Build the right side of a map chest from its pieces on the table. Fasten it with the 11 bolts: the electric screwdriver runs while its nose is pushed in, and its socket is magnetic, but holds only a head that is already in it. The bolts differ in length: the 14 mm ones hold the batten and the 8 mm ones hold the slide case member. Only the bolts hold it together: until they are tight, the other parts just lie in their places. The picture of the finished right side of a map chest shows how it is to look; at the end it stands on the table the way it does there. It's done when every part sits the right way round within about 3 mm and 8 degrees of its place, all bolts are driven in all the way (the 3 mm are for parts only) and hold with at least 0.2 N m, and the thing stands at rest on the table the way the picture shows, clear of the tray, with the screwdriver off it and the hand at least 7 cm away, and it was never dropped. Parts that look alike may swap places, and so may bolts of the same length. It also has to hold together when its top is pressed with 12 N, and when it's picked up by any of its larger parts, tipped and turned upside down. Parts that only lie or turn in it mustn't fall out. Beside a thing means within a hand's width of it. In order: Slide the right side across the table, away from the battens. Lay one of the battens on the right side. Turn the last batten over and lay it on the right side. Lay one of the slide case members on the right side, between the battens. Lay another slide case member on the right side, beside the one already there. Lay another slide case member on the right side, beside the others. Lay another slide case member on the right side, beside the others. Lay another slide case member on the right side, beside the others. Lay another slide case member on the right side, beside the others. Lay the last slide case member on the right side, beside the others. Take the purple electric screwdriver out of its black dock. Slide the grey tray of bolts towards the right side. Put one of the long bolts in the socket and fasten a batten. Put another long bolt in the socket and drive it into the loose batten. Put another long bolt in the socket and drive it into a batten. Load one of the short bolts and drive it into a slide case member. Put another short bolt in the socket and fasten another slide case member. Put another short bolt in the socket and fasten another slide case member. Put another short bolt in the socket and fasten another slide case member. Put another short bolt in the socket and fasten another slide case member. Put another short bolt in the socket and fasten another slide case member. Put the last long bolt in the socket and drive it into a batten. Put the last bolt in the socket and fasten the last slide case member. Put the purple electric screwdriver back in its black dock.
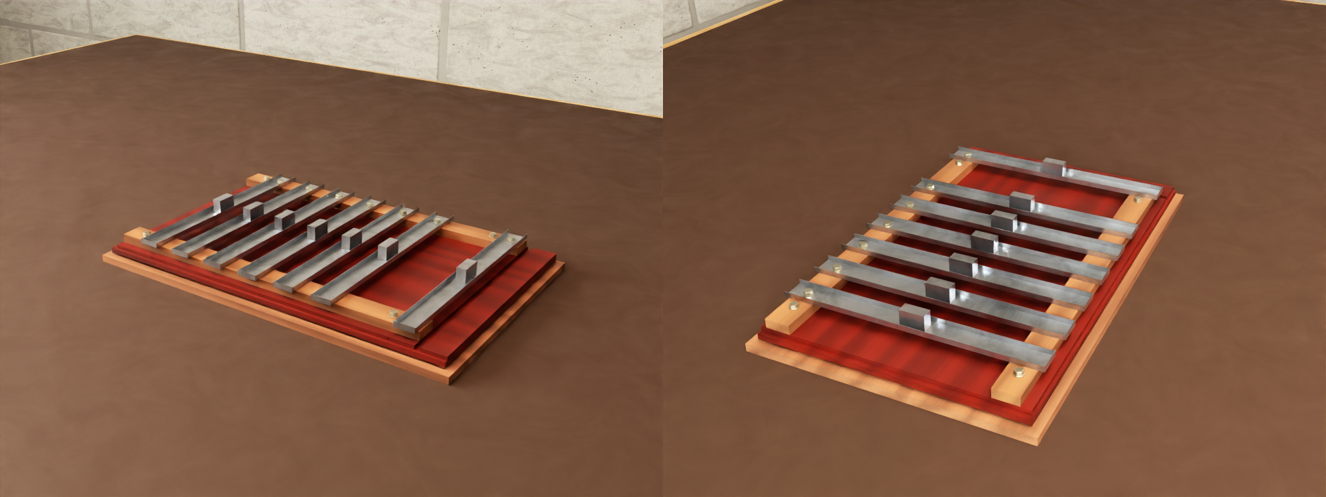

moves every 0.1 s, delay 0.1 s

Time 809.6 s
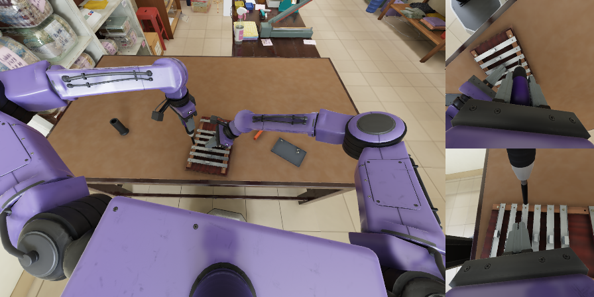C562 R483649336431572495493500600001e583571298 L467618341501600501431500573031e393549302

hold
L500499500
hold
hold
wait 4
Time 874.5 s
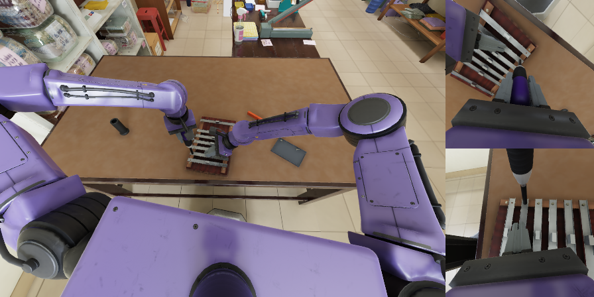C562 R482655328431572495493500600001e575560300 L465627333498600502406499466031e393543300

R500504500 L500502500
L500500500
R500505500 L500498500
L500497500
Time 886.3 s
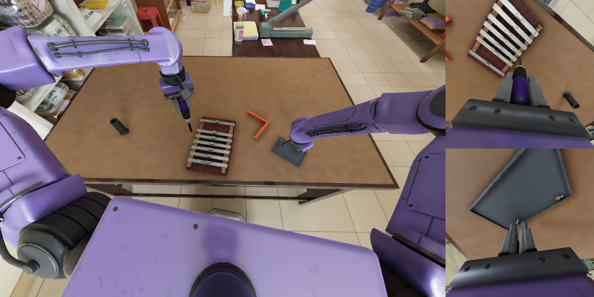C562 R594660340540590518460500591010e591541288 L465607351500600500406500466031e399537301

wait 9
R500501500
R501504500
R501506500
R502508501
R501508501
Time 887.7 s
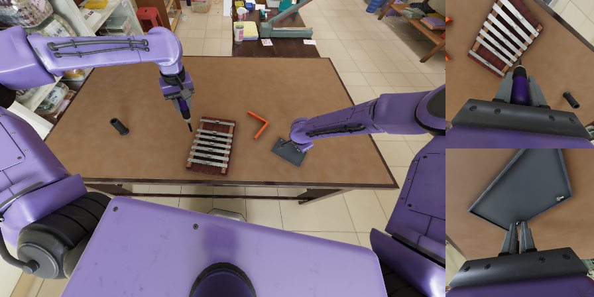C562 R594661340540590517460500592010e591541288 L465607351500600500406500466031e399537301

R500507500
hold
hold
hold
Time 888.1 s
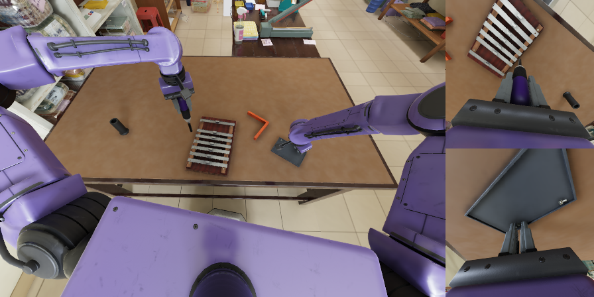C562 R594663340540590517460500592010e591543289 L465607351500600500406500466031e399537301

hold
R500500500500500500490
hold
hold
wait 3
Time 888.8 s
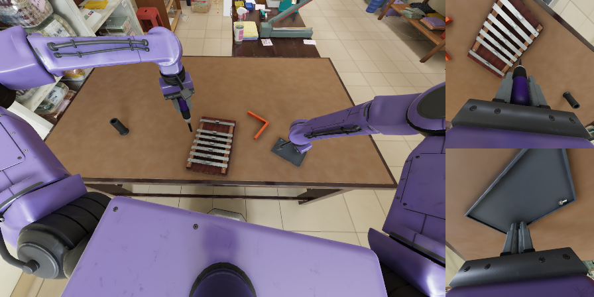C562 R594663340540590517460500592006e591543289 L465607351500600500406500466031e399537301

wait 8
R500499500
R501497499
R499495497
R497493494e502494496
R494494491
R492495488
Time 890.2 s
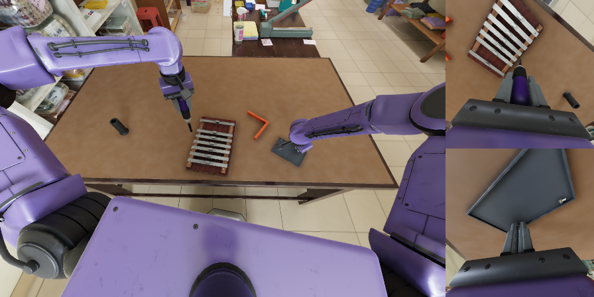C562 R594662340540590518460500591006e591542289 L465607351500600500406500466031e399537301

R492498488
R492502489
R494505493
R497506496
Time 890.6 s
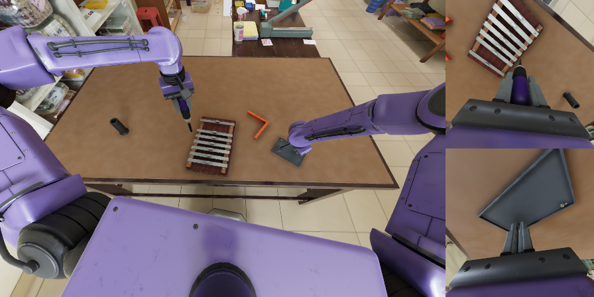C562 R591661336540590518460500591006e590540288 L465607351500600500406500466031e399537301

R499506499
hold
R501502500
R501501500500500500514
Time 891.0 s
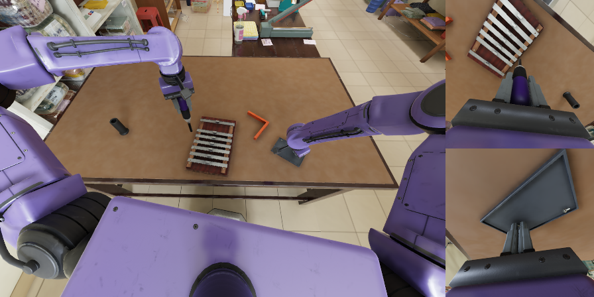C562 R590663335540590517460500591006e589541289 L465607351500600500406500466031e399537301

R500500500500500500507
hold
hold
hold
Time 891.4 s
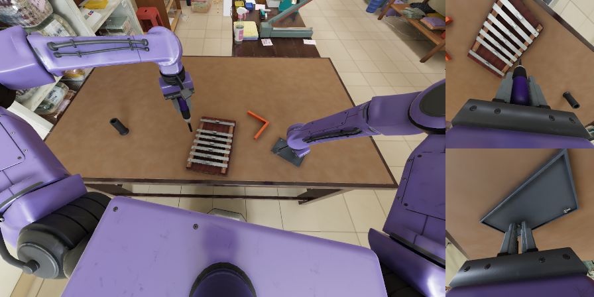C562 R591663335540590517460500591013e589541289 L465607351500600500406500466031e399537301

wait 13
R500498499
R500495499500501501500
R500490500500505503500
R501486500500511506500e514493490
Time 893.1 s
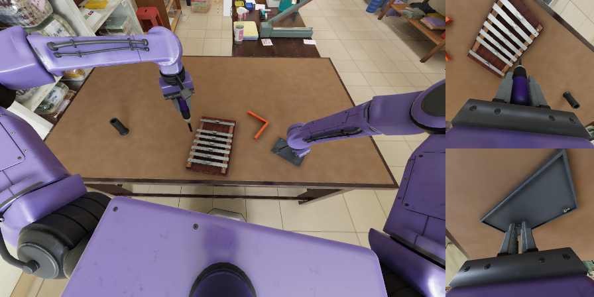C562 R591662335540590517460500592013e589540289 L465607351500600500406500466031e399537301

R503483499500519510500
R505481498499526514503
R506486497498530515500
R505494497496529515497e524507488
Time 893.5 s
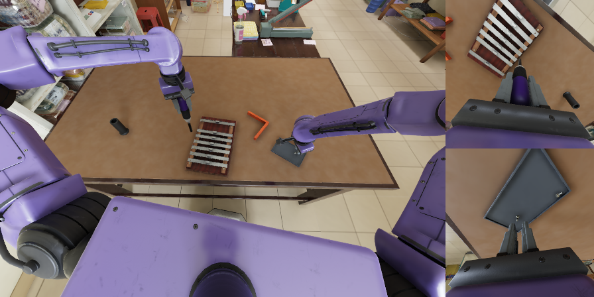C562 R591657335532594509480497598016e594538285 L465607351500600500406500466031e399537301

R505504497497523511500
R503511497497516507500
R501514498
R500512498499504502500
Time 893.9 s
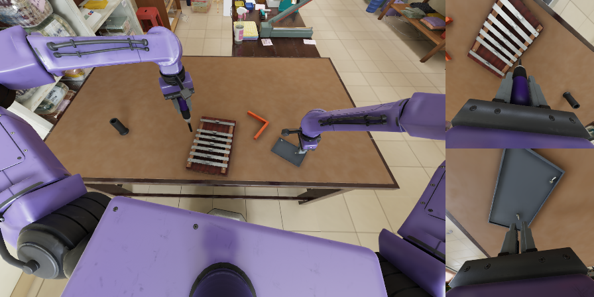C562 R593658334522598499506500600011e600540282 L465607351500600500406500466031e399537301

R500508499
R500504499
hold
hold
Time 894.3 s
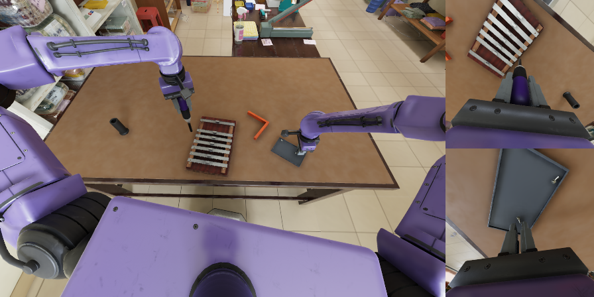C562 R593661334521598498508500600011e600543284 L465607351500600500406500466031e399537301

hold
hold
hold
hold
hold
hold
hold
R500500500
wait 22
R501502500500499500500
R502505500500498500500
R502507500
R502509500500498500500
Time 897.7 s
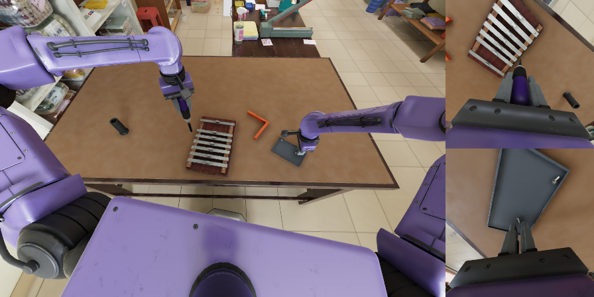C562 R593661334521598498507500600011e600543284 L465607351500600500406500466031e399537301

R501508500e502506502
hold
R500503500
R500501500
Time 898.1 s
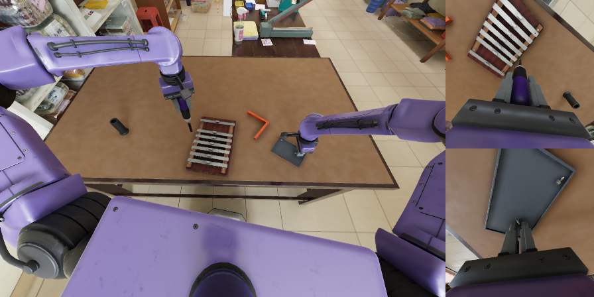C562 R593664334521598498505500600011e601545284 L465607351500600500406500466031e399537301

hold
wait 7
R500501500500499500489
hold
hold
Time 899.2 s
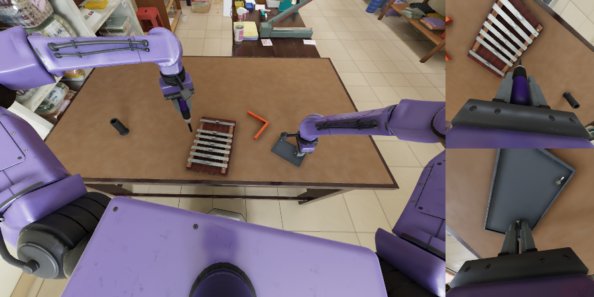C562 R593664334521598499505500600009e601546285 L465607351500600500406500466031e399537301

hold
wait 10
R500500499 L501499500
R500498499 L504500500499500498500
R499496500 L509501501499500495500
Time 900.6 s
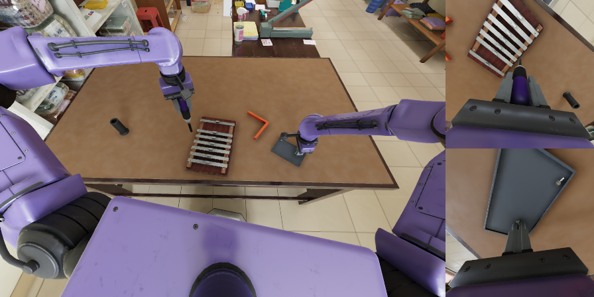C562 R593664334521598499504500600002e601546285 L465607351500600500406500466031e399537301

R494493502501501502500 L517503503498500491500
R485491504502502505500 L523505505497500487500
R473490507502503509500e504499496 L530508506496500482500
R462492510503503512500 L535511507496500479500
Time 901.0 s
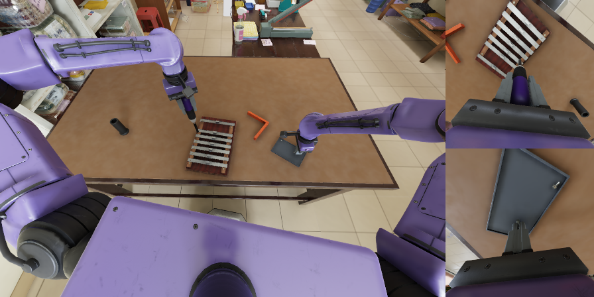C562 R591662335518598500506499600002e601545284 L470609353510599498406508466031e399539302

R451495513503504516500 L538514508496500477500
R443497515504505519500e505512502 L539516509496500477500
R437497517504506521500 L540517510495500477500e503529515
R434497518504506522500 L541519509495500477500
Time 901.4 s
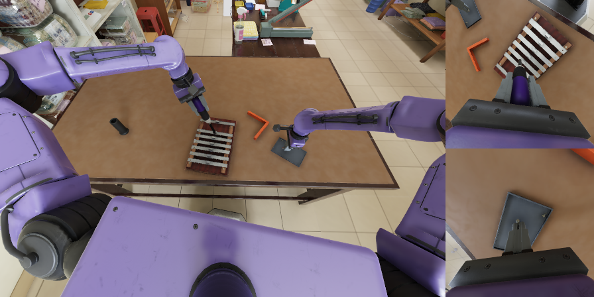C562 R575660339501600503511497599002e601546284 L482613355534594493411529465031e400545306

R433497519503506522500 L541521509495500478500
R432498518503505523500e499523509 L540521508496500480500
R433498517503505522500 L534520506497500484500
R436497515503505522500e499527508 L528518504498499488500
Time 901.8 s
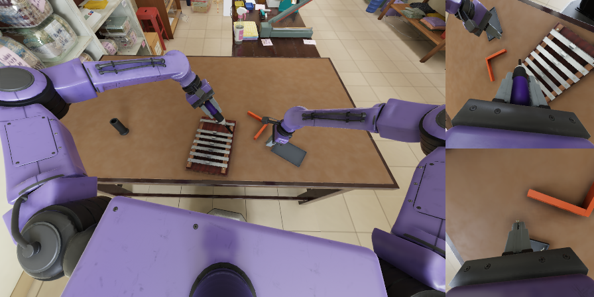C562 R553660345477597506518498598002e601552286 L495620358554583487420547464031e402555311

R442496514502505520500 L520514501499499492500
R451496512502504517500 L513510499
R463497510501503513500
R474499508501502509500
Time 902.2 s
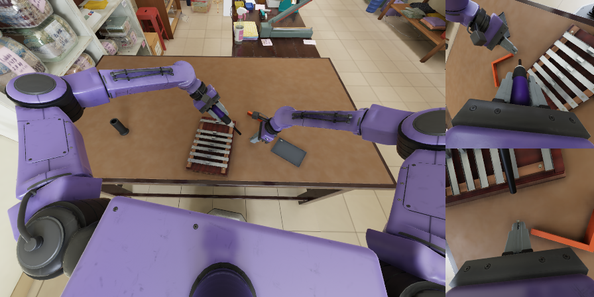C562 R535659349458590510523500597002e600559289 L502625359561578487424553462031e405560314

hold
hold
hold
R500500500
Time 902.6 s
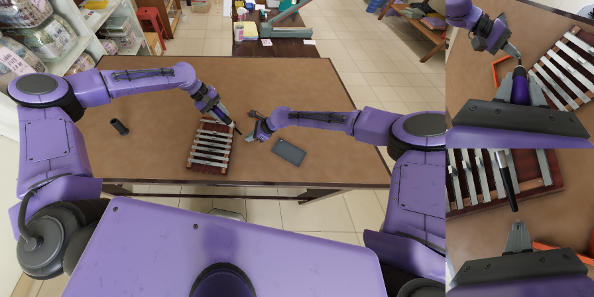C562 R530659351453587511524501597002e599563290 L502626358561578487424553462031e405560314

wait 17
R498498500
R496497501
R493494501
R491493502e497498502
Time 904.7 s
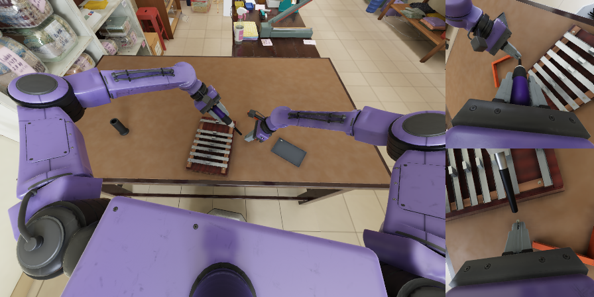C562 R530659351453587511524501597002e598563291 L502626358561578487424553462031e405560314

R491492502 Le499503500
R492492502
R495493501
R496494501
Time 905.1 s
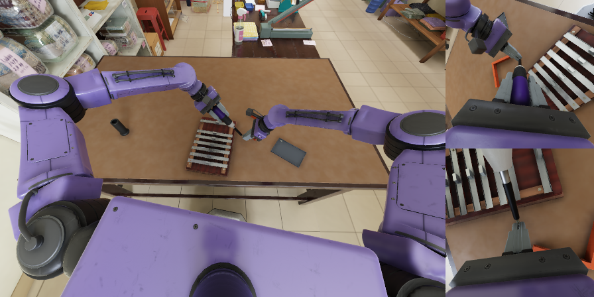C562 R527657352453587511524501597002e597563291 L502626359561578487424553462031e405561314

R498496501
hold
R499498501
R498499500
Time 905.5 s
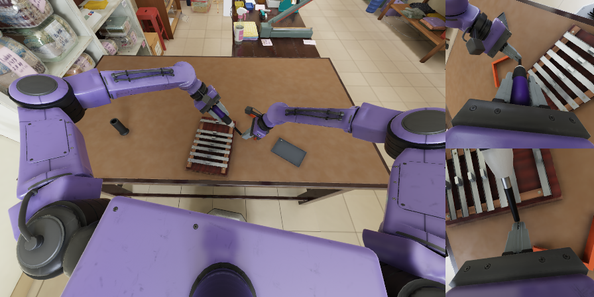C562 R526655352453588511524501597002e597562291 L502625359561578487424553462031e405561314

R497500499
R497499498
R498498497
R500497497
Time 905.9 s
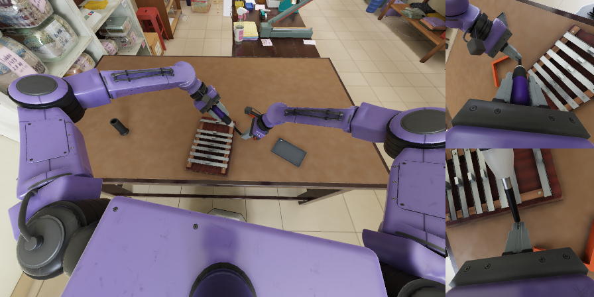C562 R526655352453588511524501597002e597562291 L502625359561578487424553462031e405561314

R501497499
L501501500
R501498502
R501499503
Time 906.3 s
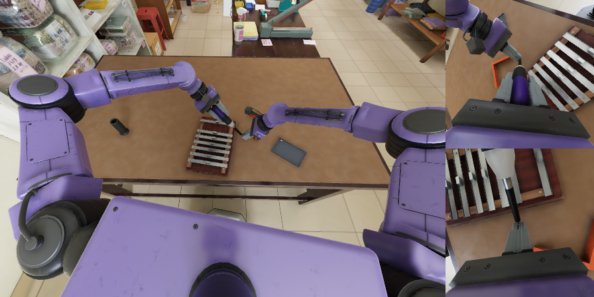C562 R526655352453588511524501597002e597561291 L502625358562578486424553462031e405561314

R500500503
R498501503
R497501501
R497501499
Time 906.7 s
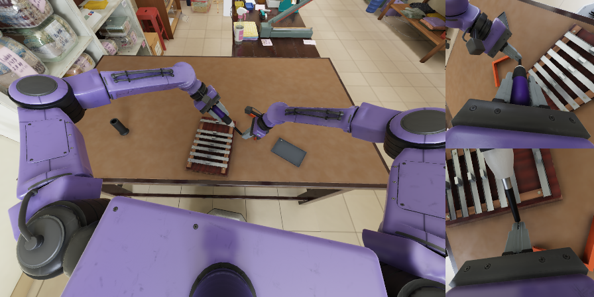C562 R526655353453588511524501597002e597562291 L502626359562578488425554462031e405561314

R498500496
R499498495
R501498496
R501497499 L501499499501501499500
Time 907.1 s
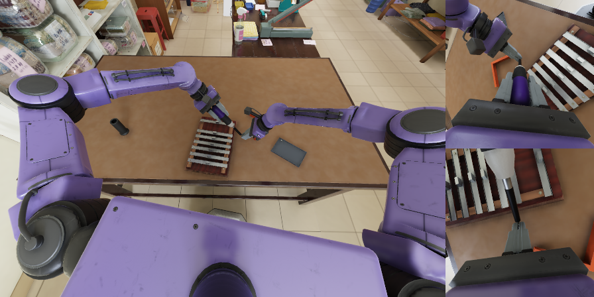C562 R526656352453588511524500597002e596561292 L502626358561578486424553462031e405561314

R501497501 L501500500507508497500
R499497502 L501500501515518496500
L501500501524530494500
L502500500532538492500
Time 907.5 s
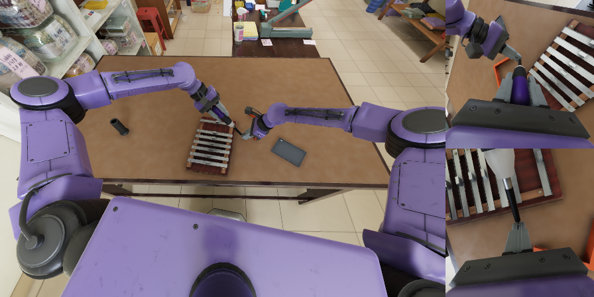C562 R526655352453588511524501597002e597561291 L502626359562577487422558476031e405562314

L501500499536544491500
L501499499538546490500e496519499
L501499499535543491500
L501499500531538492500
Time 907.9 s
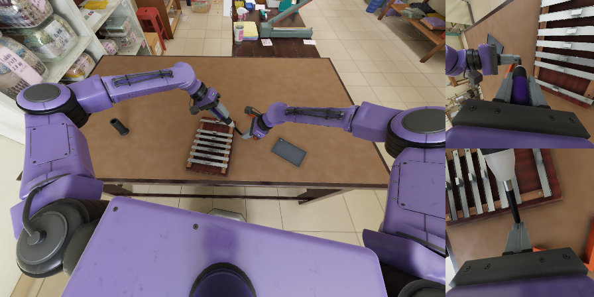C562 R526654352453588511524500597000e596561292 L502625359563577487431563537030e404565314

L502499500521527495500
L501499500512515497500
hold
hold
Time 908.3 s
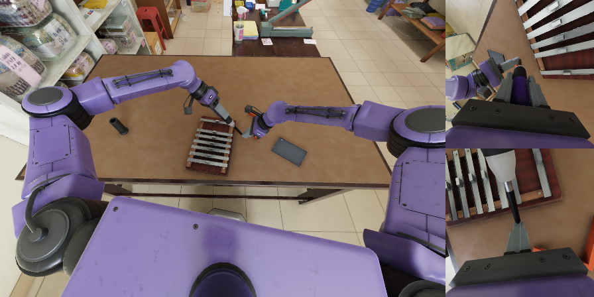C562 R526653352453588511524500597000e597560291 L502624359563577486450554568031e403568314

hold
L501499500500500499500
hold
L501499499
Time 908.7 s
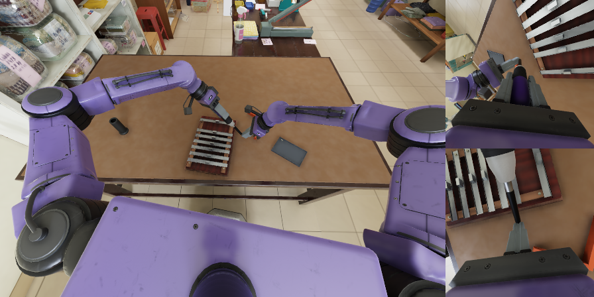C562 R526653352453588511524501597000e597560291 L502624359563577486450553568031e403568314

hold
hold
hold
hold
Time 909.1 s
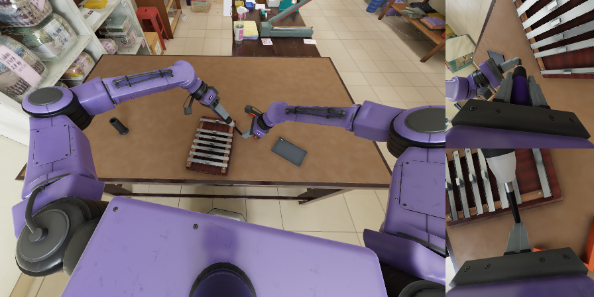C562 R526653352453588511524500597000e597560291 L502624358563577486450553569031e404568314

hold
hold
hold
hold
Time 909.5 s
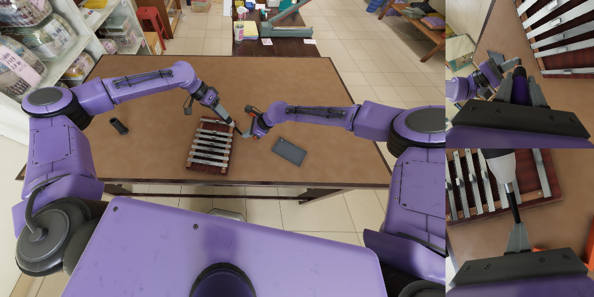C562 R526653352453588511524500597000e597560291 L502624358563577487450553569031e403568314

hold
hold
hold
hold
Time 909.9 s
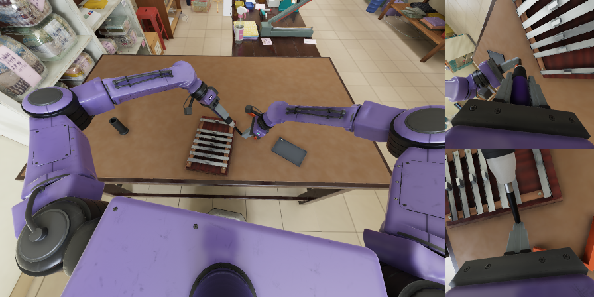C562 R526653352453587511524501597000e597560291 L502624359563577486450553568031e403568314

hold
hold
R500501500500500500514
R500501499500500500511
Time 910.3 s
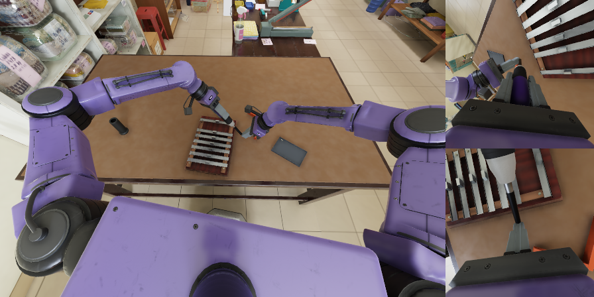C562 R526653352453587511524501597000e597560291 L502624358563577486450553569031e403568314

hold
hold
R500499500
hold
hold
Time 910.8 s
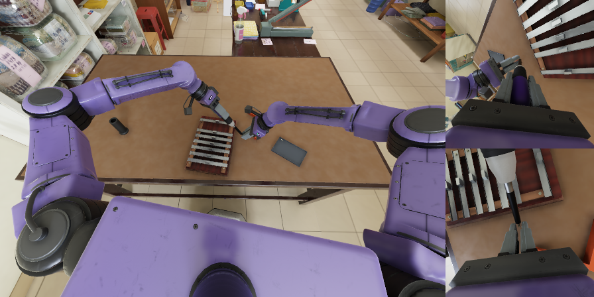C562 R526654352453588511524501597011e597560291 L503624358563576486450553568031e403568314

hold
L499499500
R502502499 L498497500
R504504499 L496494501
R506506498 L492490503500500501500
R505506499500500500495 L487487505501500503500
